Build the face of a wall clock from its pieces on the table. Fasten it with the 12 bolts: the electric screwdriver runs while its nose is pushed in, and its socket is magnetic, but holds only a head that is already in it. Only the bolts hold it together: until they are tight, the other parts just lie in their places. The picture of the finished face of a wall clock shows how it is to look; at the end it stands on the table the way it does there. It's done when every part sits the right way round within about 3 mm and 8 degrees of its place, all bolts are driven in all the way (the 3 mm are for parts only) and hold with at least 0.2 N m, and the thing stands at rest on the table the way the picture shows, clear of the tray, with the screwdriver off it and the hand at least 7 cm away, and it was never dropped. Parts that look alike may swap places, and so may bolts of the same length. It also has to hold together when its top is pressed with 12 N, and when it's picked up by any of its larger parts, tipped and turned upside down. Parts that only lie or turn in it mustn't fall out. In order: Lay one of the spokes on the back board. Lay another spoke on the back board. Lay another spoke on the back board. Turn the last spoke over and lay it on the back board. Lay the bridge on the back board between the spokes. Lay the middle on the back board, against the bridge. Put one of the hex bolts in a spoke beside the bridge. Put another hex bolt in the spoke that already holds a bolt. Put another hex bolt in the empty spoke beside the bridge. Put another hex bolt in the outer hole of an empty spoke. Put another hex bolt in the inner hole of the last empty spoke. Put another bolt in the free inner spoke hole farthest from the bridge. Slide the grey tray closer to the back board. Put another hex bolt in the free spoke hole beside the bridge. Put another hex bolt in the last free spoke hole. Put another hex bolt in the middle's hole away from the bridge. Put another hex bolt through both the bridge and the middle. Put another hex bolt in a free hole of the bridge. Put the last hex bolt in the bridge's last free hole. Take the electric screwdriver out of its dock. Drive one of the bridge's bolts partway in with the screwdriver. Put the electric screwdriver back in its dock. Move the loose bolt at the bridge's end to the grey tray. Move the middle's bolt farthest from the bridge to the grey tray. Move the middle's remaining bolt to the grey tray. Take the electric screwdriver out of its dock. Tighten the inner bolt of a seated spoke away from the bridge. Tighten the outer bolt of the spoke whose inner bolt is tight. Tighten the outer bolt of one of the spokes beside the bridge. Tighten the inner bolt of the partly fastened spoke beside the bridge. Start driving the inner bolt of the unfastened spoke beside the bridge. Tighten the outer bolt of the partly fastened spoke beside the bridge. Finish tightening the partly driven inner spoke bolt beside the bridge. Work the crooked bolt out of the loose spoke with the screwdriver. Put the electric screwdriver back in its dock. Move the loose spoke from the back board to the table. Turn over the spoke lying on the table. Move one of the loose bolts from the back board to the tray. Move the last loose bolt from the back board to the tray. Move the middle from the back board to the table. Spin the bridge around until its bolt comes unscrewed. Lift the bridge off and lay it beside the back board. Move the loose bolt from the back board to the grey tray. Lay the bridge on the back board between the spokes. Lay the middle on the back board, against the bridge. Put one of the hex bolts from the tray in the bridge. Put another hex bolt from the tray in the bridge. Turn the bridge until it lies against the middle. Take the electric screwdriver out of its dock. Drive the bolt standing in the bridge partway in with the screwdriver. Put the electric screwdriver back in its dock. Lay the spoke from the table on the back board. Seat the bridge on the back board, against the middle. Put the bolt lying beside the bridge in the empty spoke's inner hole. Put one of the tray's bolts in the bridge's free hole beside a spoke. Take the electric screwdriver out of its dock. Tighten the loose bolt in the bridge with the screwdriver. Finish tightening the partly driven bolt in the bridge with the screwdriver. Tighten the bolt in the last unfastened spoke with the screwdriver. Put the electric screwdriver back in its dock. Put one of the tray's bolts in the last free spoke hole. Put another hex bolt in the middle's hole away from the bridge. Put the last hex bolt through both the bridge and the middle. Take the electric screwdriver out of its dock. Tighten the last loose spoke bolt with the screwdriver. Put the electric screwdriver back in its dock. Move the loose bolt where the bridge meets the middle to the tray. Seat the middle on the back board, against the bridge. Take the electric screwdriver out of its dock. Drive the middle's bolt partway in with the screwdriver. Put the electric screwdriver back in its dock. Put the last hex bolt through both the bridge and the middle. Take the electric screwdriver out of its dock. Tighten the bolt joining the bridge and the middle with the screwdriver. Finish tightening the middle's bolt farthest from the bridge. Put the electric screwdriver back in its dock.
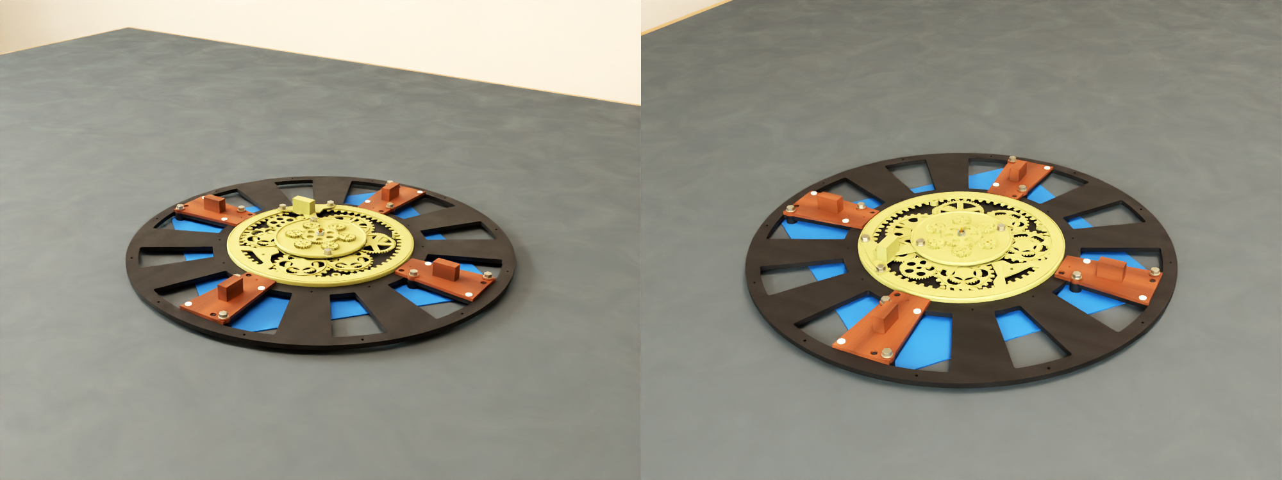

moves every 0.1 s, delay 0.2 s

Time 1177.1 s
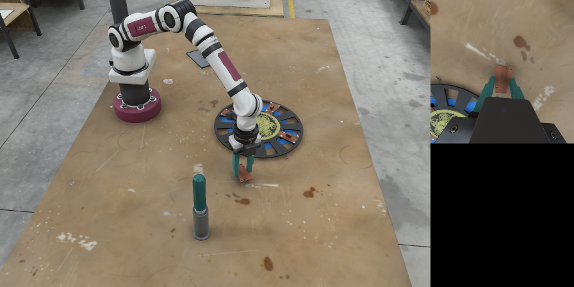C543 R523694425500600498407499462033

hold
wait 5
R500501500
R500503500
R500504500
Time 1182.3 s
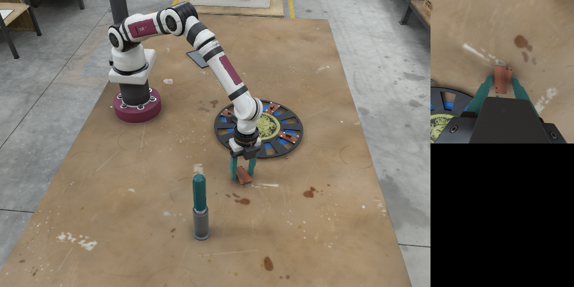C543 R523696424499600498407498463046

R500498501
R500494501
R500488500500501499500
R498481499501504497500
R497476499503509494505
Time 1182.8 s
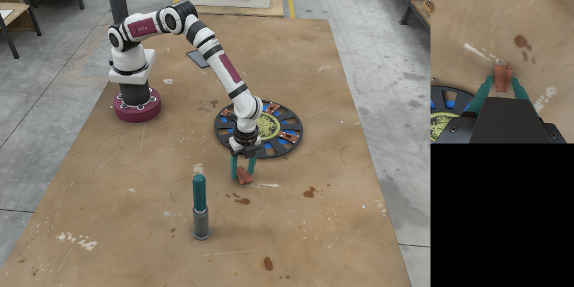C543 R523694425499600498407499463046

R495475498506517490500
R495476498509523487507
R494477497512527485500
R493480497514528485504
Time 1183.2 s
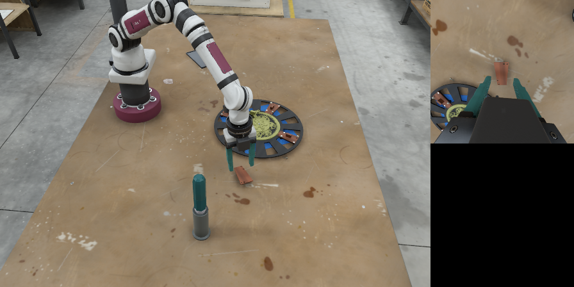C543 R521685424511599502403511480055

R493484497516528485500
R493488497517527486505
R493491497519526487500
R493496498521525487504
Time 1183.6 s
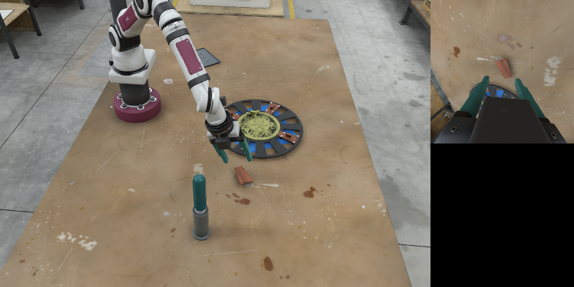C543 R518678423532594512406529518059

R493501497523524487500
R493506496524522488504
R493511496525521489500
R493514496526520490506
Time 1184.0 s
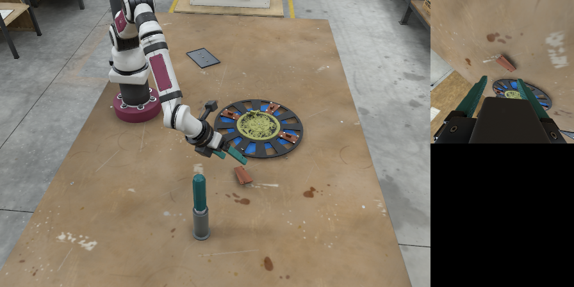C543 R515676422557578524430532564072

R492515496526518491500
R493514496523514492500
R495512498517510494500
R497508499511506497500
